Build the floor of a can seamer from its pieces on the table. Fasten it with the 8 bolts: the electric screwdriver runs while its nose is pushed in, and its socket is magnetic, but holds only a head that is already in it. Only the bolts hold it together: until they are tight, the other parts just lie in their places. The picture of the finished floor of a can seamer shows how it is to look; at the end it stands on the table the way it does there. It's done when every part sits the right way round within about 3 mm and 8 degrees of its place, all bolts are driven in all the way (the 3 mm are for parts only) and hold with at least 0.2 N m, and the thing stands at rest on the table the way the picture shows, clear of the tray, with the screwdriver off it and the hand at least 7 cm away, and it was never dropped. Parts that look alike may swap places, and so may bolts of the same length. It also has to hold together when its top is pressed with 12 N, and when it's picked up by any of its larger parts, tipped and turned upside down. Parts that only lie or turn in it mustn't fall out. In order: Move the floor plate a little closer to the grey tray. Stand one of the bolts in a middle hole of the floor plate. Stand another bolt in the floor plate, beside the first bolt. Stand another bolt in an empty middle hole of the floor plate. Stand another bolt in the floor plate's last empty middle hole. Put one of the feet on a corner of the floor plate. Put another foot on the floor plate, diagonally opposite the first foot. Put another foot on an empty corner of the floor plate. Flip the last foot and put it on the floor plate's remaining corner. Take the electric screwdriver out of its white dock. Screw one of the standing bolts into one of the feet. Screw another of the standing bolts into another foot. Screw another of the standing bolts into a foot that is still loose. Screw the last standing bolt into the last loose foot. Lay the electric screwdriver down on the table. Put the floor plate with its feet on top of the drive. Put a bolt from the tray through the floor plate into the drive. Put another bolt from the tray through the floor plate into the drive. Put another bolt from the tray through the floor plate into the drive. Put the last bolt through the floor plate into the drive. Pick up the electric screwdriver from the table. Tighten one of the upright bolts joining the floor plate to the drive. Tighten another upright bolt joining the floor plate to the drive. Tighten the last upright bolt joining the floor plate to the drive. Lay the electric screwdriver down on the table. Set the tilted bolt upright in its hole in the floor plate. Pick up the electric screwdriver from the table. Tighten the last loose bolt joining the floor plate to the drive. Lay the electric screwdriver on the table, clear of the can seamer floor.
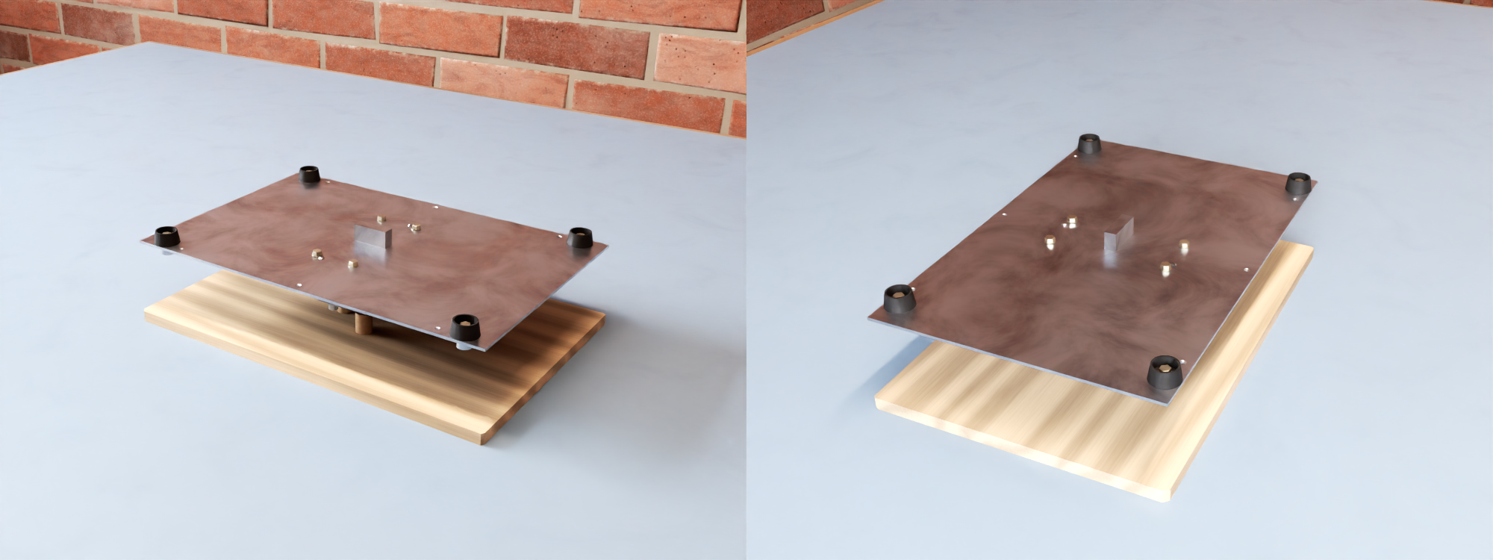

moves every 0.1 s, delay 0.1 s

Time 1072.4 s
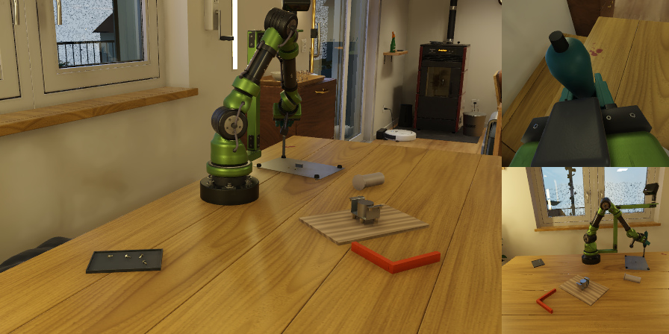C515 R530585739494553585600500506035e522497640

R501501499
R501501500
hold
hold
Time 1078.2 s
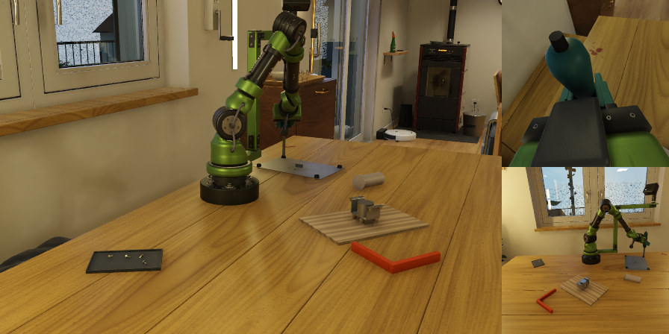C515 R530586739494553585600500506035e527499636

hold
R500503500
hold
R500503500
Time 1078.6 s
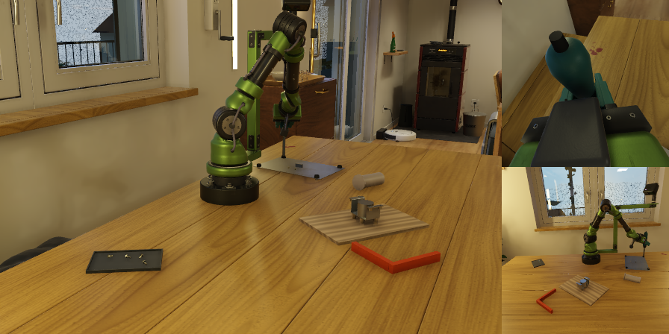C515 R530586739494553585600500506035e528499637

hold
R500503500
hold
R500503500
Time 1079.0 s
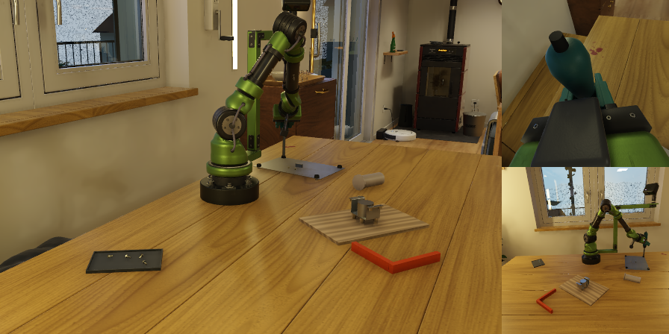C515 R530586739494553585600500507035e528499637

hold
R500503500
hold
R500503500
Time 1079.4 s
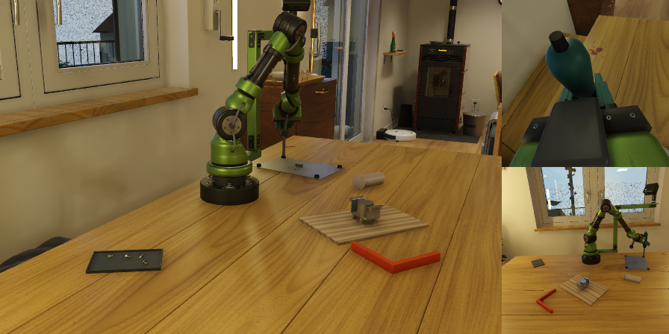C515 R530586739494553585600500507035e528499637

hold
R500503500
hold
R500503500
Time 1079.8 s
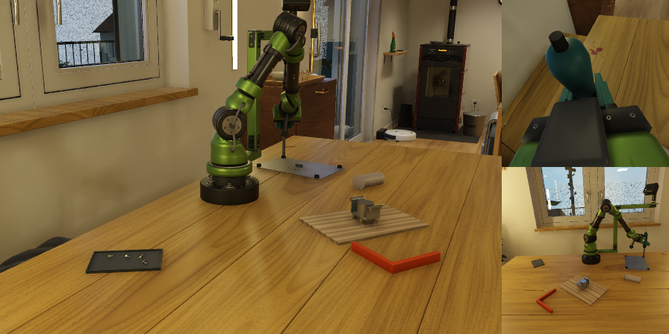C515 R530586739494553585600500507035e528499637

hold
R500503500
hold
R500503500
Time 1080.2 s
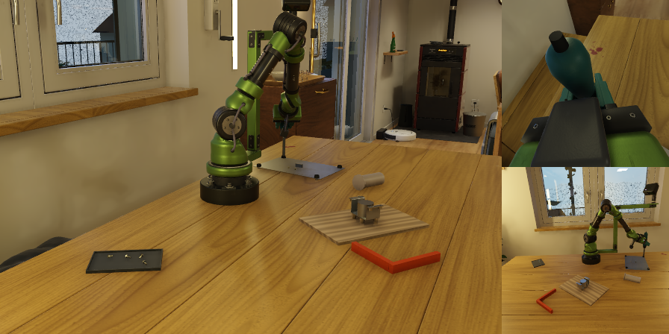C515 R530587739494553585600500507035e528500637

hold
R500503500
hold
R500503500
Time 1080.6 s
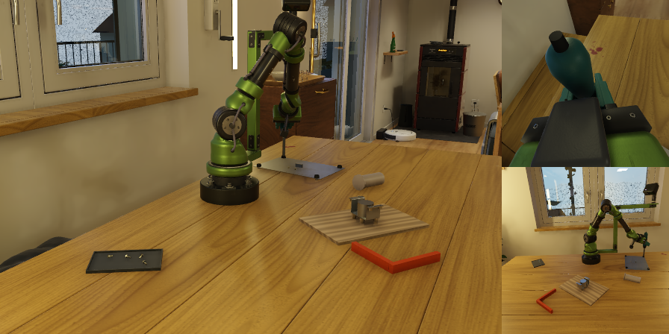C515 R530587739494553585600500507035e528500637

hold
hold
R500503500
hold
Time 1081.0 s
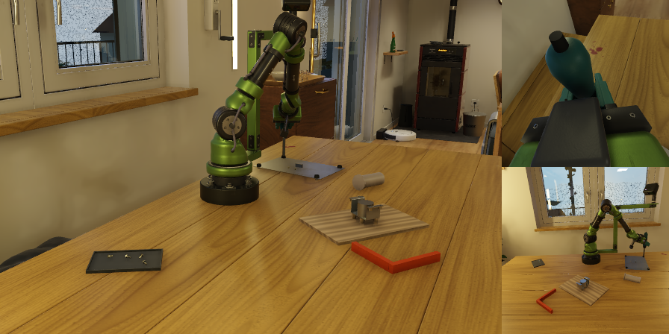C515 R530587739494553585600500507035e528500637

hold
R500503500
hold
hold
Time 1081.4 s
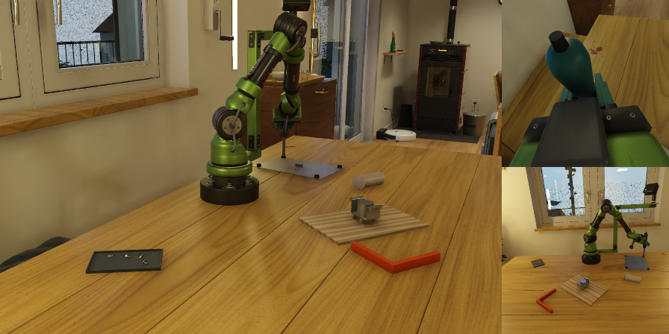C515 R530587739494553585600500507035e528500637

hold
R500502500
R500500500
R500499500
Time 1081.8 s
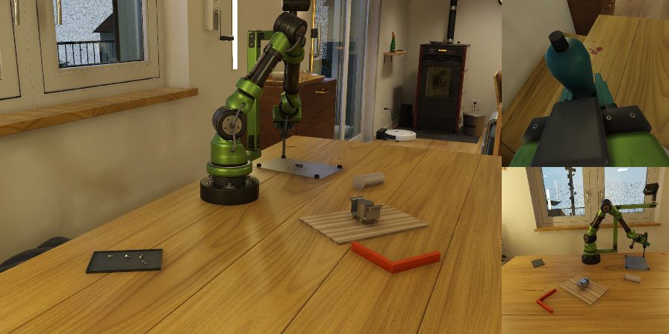C515 R530587739494553585600500507035e528500637

R500499500
hold
R500500500
hold
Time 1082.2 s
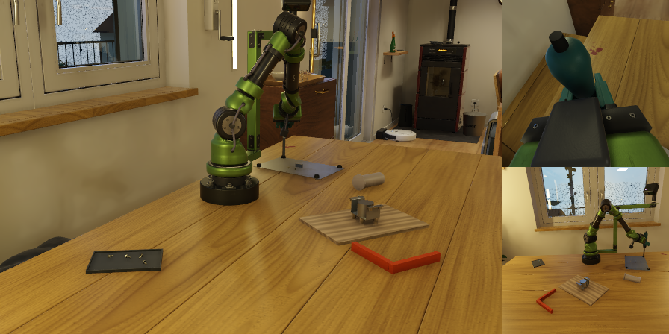C515 R530586739494553585600500507035e528499637

hold
Re525515485
hold
hold
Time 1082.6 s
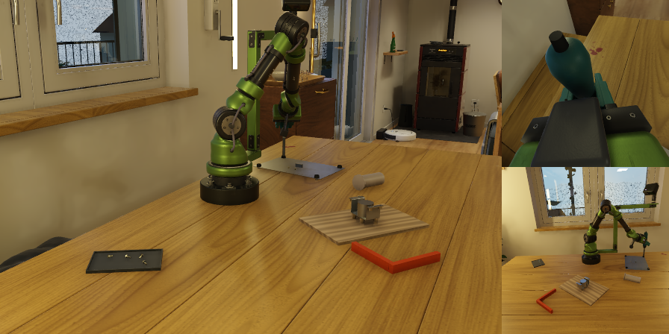C515 R530586739495553584600500506035e532502634

hold
hold
hold
R499501500500497500500
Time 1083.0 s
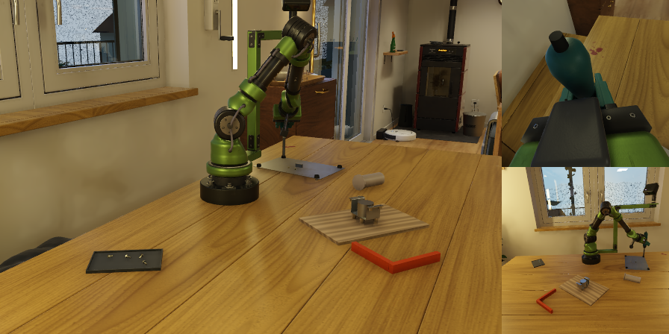C515 R530586739494553585600501506035e534503633

R499501500500495500500
R499500500
R500499500
R500498500
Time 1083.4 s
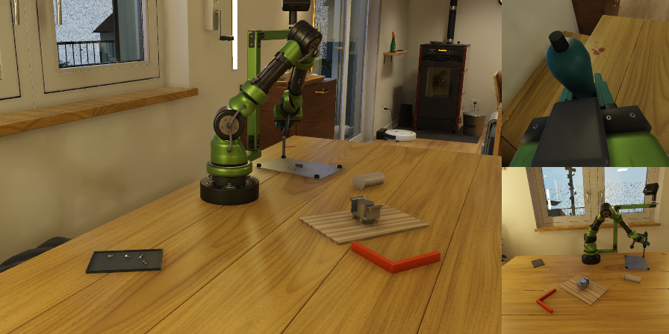C515 R530586739491553584599500511035e538506630

R500497501
R500495501
R500493500
hold
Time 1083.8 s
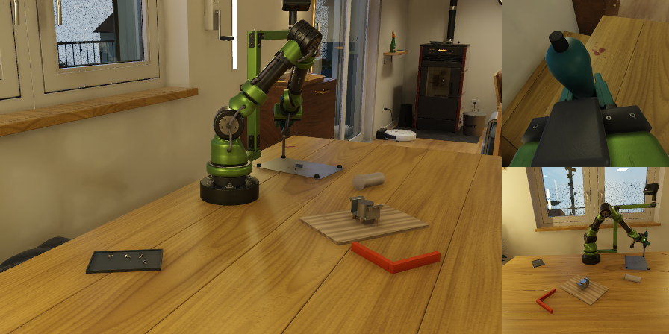C515 R530585739491553584599501511035e538506630

hold
hold
hold
Re502502499
hold
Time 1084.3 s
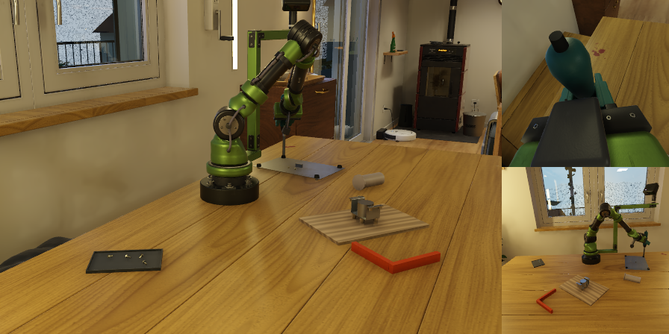C515 R530584739490553584599501511035e538506629

hold
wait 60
R500497499
R500491496
R500486490500498500500
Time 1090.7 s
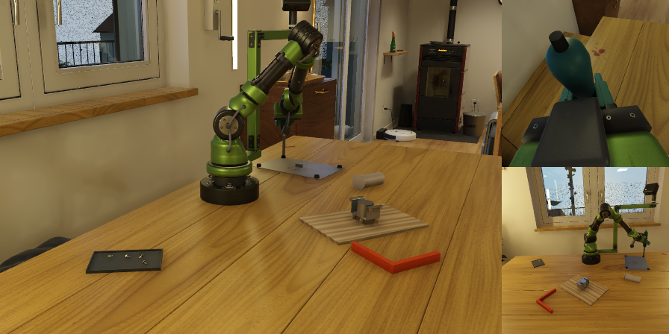C515 R530584739490553584599501511035e538506629

R500484482500495500500
R500484474500492500500
R500485465500490500500
R501489459500489500500
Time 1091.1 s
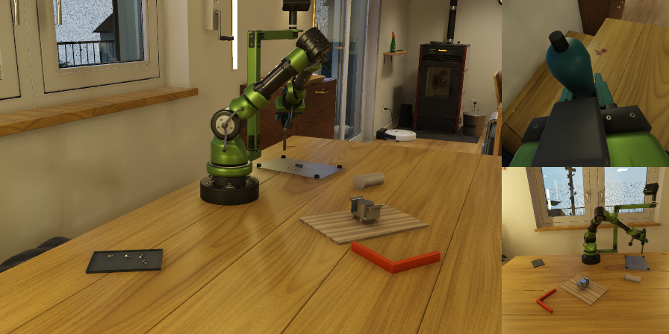C515 R530578731485553583598501518035e544513613

R501495457501489500500
R500502459501489500500
R499508464500490500500
R499512471500491501500
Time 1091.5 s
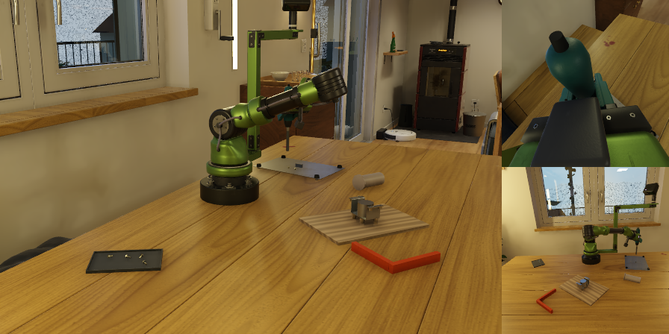C515 R530575712472553580594500533035e551536589

R498515478500492501500
R499514484499495500500
R499512490
R500508494500499500500
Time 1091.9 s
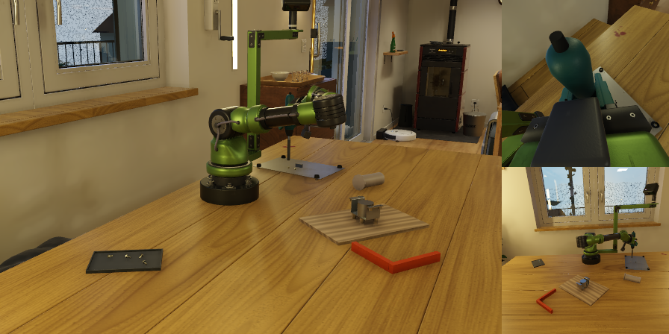C515 R530581702464553577590500543035e550548580

R500503498
hold
R500500500
hold
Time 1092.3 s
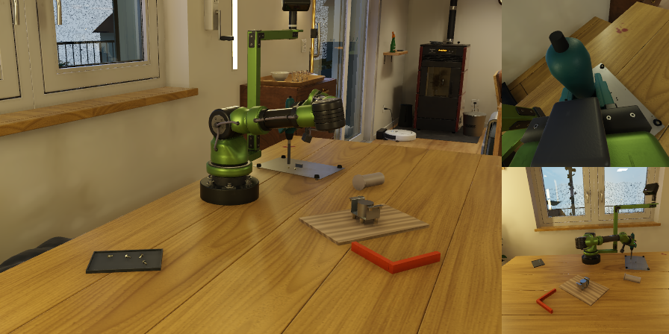C515 R530583701463553576590500544035e549550579

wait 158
R500500500
R500501499
R499502499
R500503499
R500503500
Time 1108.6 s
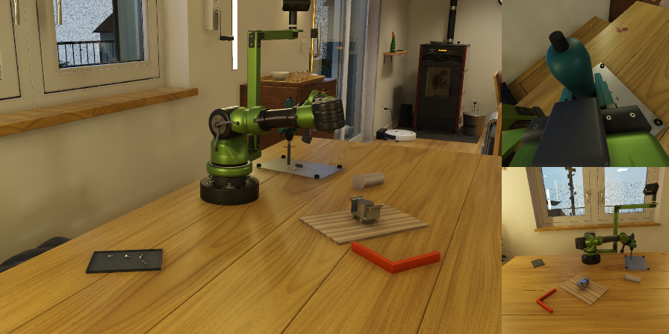C515 R530584700463553576590500544035e549550579

R500502500
R500502500
hold
hold
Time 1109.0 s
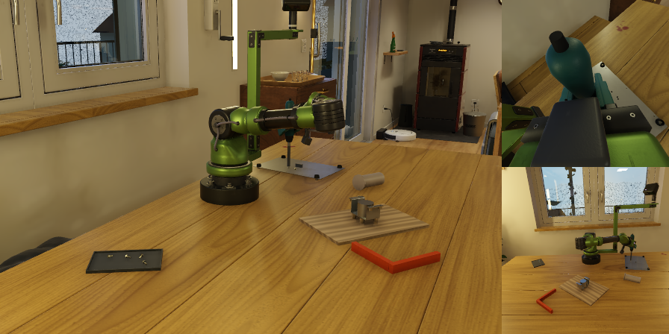C515 R530585700463553576590500544035e549551579

hold
hold
Re497486501
hold
hold
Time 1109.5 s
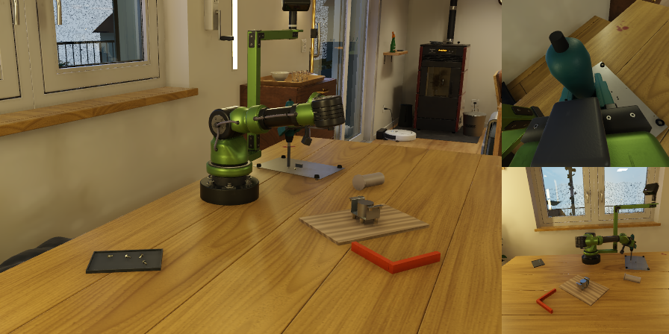C515 R530585700463553576590500544035e549549579

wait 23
R500500500
hold
R500501500
R500502499
R500502499
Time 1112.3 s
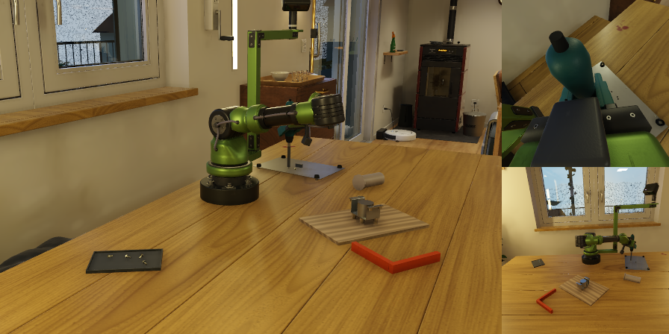C515 R530586701463553576590500544035e549548579

R500502500
R500502500
hold
hold
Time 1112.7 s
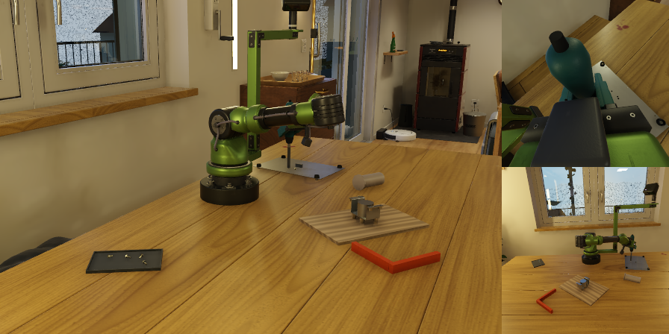C515 R530586700463553576590500544035e549548579

hold
R500500500
R500499500
hold
hold
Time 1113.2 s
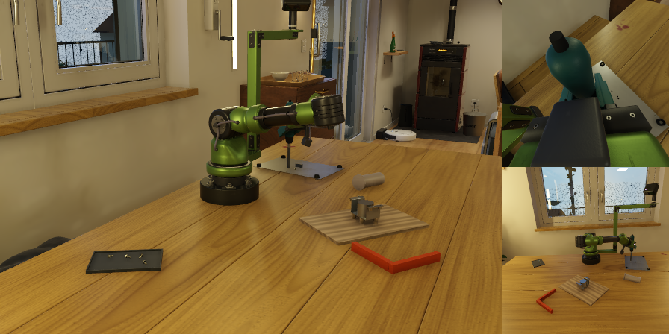C515 R530586700463553576590500544035e549548579

hold
hold
Re497481503
hold
hold
